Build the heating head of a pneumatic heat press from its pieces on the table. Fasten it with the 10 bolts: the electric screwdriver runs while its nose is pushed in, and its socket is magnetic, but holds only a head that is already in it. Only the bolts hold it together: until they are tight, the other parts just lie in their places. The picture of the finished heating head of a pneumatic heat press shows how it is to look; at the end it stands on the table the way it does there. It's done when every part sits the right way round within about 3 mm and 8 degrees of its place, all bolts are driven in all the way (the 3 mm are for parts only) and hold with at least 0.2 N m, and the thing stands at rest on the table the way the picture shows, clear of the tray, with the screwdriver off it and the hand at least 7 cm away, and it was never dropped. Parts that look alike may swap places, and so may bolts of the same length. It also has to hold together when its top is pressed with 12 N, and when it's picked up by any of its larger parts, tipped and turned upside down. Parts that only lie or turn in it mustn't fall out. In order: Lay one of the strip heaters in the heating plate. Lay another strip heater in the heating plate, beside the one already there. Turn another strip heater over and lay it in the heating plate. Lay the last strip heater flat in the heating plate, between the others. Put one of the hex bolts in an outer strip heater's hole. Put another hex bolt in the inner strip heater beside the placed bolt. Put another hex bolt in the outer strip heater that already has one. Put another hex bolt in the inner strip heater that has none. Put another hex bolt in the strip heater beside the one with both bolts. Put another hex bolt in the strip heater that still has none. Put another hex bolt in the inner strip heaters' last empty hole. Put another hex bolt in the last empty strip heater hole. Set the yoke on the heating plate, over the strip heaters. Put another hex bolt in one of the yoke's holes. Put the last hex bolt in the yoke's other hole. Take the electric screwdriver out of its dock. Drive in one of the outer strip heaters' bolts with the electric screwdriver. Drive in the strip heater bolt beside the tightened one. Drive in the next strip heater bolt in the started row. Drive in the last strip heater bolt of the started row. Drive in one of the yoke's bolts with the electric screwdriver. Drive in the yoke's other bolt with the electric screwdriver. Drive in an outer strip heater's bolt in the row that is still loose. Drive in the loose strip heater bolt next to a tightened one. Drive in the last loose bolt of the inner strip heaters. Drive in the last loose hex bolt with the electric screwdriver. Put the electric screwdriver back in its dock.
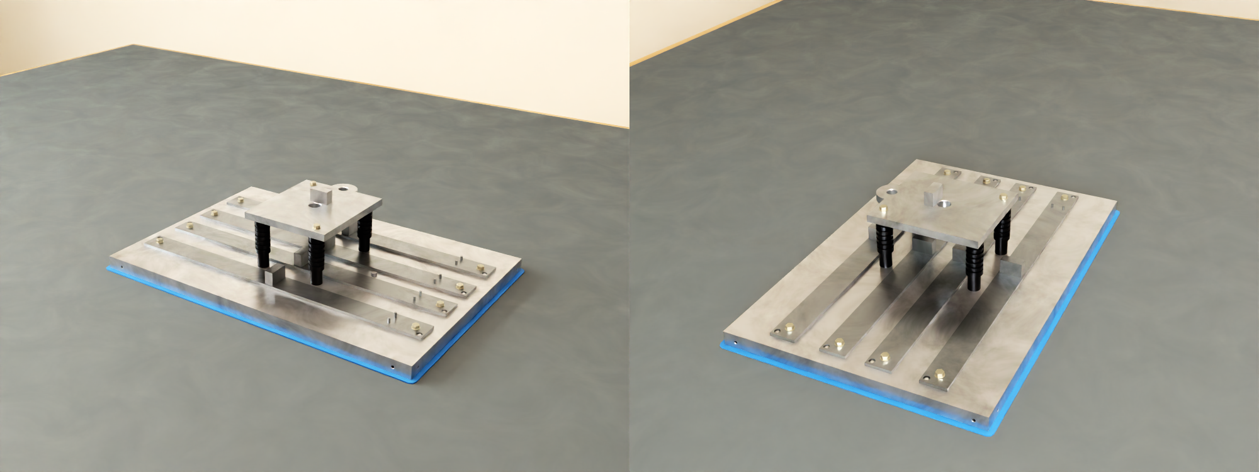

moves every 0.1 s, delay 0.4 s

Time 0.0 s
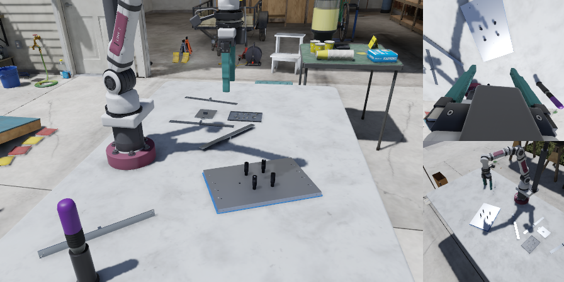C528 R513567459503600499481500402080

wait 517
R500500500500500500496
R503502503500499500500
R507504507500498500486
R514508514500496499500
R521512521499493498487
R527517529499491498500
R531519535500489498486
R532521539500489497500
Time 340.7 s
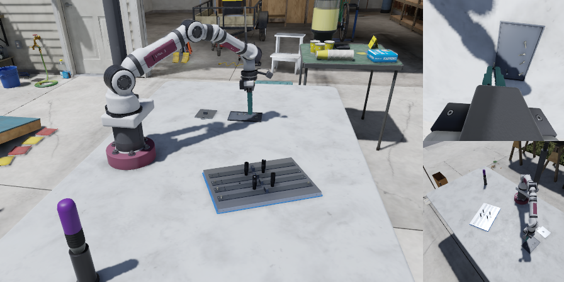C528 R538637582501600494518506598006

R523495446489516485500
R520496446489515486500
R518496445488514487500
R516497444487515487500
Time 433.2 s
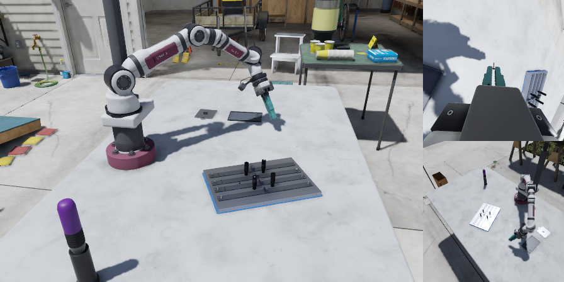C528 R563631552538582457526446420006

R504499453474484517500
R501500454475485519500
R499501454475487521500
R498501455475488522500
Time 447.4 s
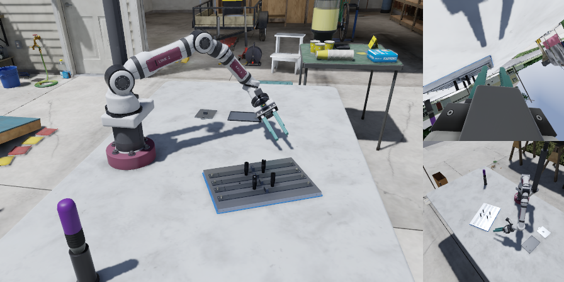C528 R562633519539554425585448506028

R476499551526513489500
R474500551526514492500
R472501549526516494500
R470501547526517496500
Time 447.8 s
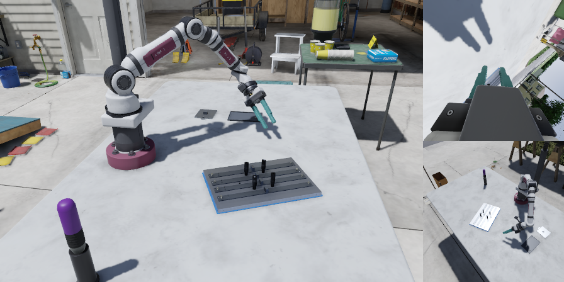C528 R556631538543567440572434478028

R467501546525518498500
R464502546524519500500
R461504544522520503500
R459505542521521505500
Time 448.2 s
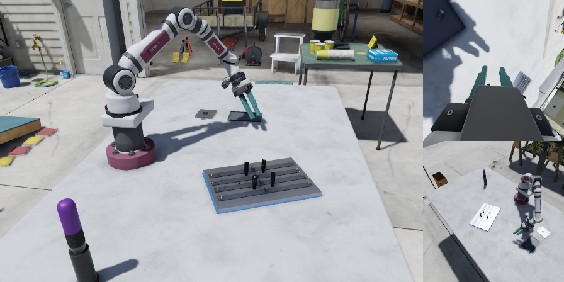C528 R543630560543581461552442437028

R457505539519522507500
R455505538518523508500
R453506535516524510500
R452507533513524512500
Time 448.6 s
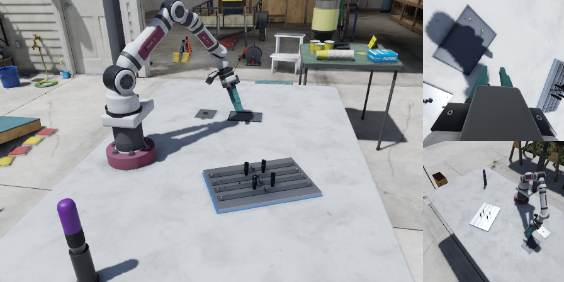C528 R528631577535591478530467411028

R455507528510522512500
R461506523508519511500
R471504517506514509500
R482503511504509506500
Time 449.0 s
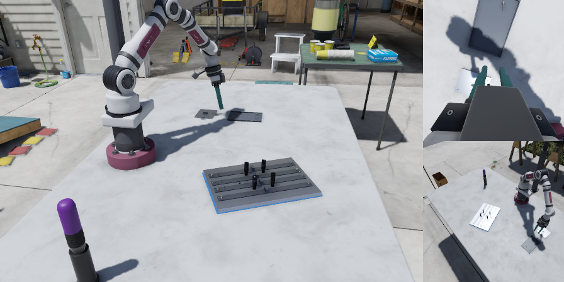C528 R508634590519598492500491400028

R491502506
R497501502501501502500
hold
hold
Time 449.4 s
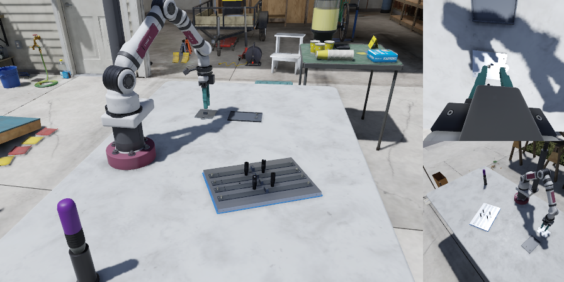C528 R494636598506600497478499402028

hold
hold
hold
hold
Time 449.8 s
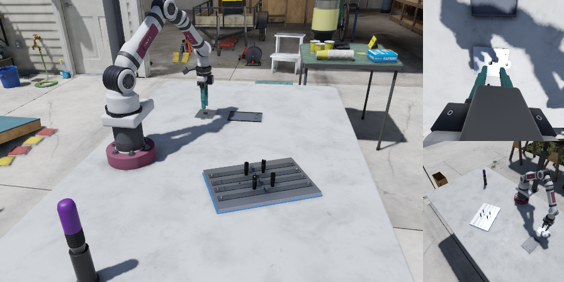C528 R492636599503600499474500403028

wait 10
R500500500500500500503
R500502500
R500505500500500500495
R500508499
R500510499500500499491
R500512499
R500512500
R500510500
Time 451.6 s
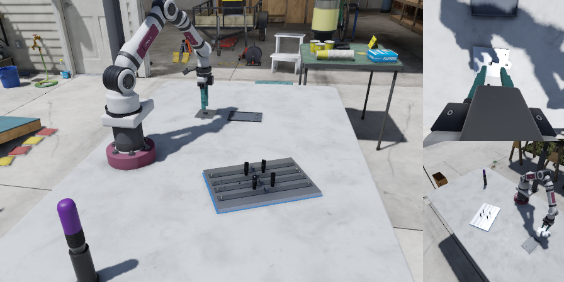C528 R492637599503600499475500403031

R501507500
R501504500
R500503500
hold
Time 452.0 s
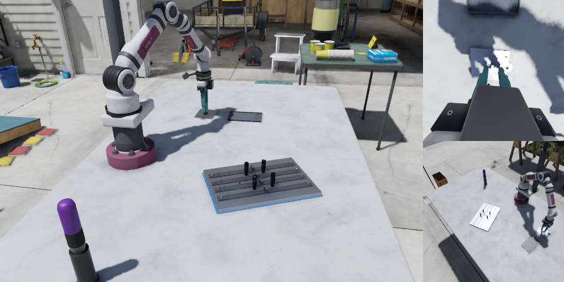C528 R492642599503600499475500403022

hold
R500500500500500500478
hold
hold
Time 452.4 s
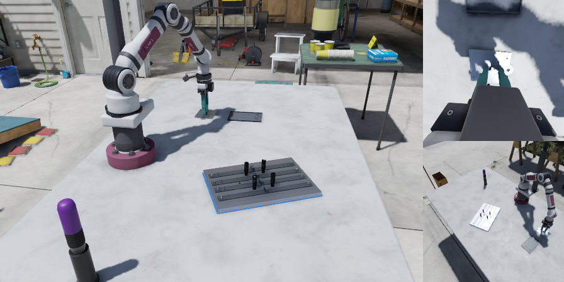C528 R492644599503600499475500403022

hold
hold
hold
hold
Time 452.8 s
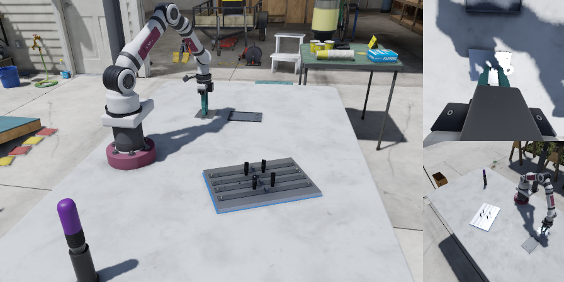C528 R492645599503600499475500403019

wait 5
R500497500
R501494500
R505488497
R510482493500499500500
R519481487500498500500
R528483480500497500500
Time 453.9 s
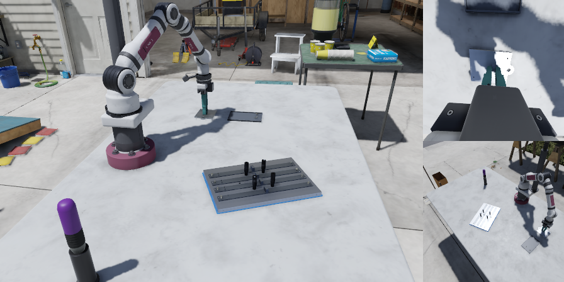C528 R492644599503600499475500403007

R534486474500496500500
R537487468500495500500
R538488463499495499500
R537487460499495499500
